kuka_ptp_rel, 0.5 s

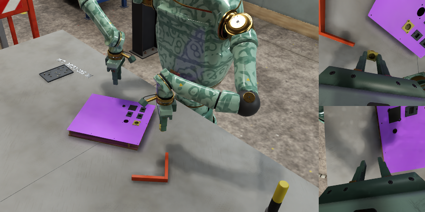R joints 112 40 -130 130 -121 70 -51, 354 -176 106, -1 1 -100, 86 52 0, 35. L joints 62 43 -68 117 106 -120 70, 416 183 100, 0 0 -100, -62 -79 0, 28. Torso joints 303. Base. Camera 1137 834 972, -57 -53 -63, -71 71 4

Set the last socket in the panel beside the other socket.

R: PTP_REL {A1 0.38, A2 0.12, A3 0.10, A4 0.31, A5 0.14, A6 0.21, A7 -0.01}
L: PTP_REL {A1 5.07, A2 -19.09, A3 -4.05, A4 -13.65, A5 0.50, A6 -3.48, A7 -3.52}
L: GRIP(0.4)
SET_torso({t1 -1.9})
